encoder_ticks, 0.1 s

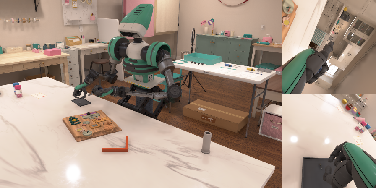R joints -2 25 -13 133 -12 -95 58, 413 -261 35, 5 -2 -100, 78 -63 5, 3, tips 18 34 106, 18 60 108, 7 44 74, -10 40 66, -21 39 59. L joints 28 45 -49 118 115 40 78, 556 111 274, 55 -39 74, -83 -13 55, 0, tips 65 -95 80, 22 -37 72, 5 -36 73, -11 -29 65, -28 -39 71. Torso joints 226. Base. Camera 1409 1269 713, -70 -63 -34, -68 74 2
2030,2336,1902,3556,1907,969,2711,3,18,34,106,18,60,108,7,44,74,-10,40,66,-21,39,59,2371,2555,1496,3385,3356,2504,2935,0,65,-95,80,22,-37,72,5,-36,73,-11,-29,65,-28,-39,71,226,0,0,2048

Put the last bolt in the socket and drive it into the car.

2069,2281,1873,3522,1820,886,2777,2,18,34,106,18,60,108,6,44,74,-10,40,66,-21,39,59,2372,2555,1496,3387,3362,2505,2932,0,65,-96,80,22,-38,67,5,-37,67,-11,-31,61,-28,-40,68,226,0,0,2048
